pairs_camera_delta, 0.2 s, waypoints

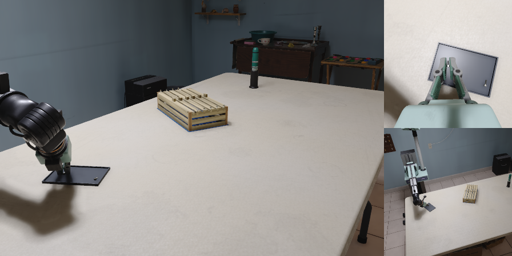R -339 106 948, -11 50 86, 98 -7 17, 6. Base. Camera 449, -1 -94 -35

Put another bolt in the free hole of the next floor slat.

position x=+0 y=-1 z=+0 grip=-6 | base forward=+0 left=+0 turn_left=+0.0
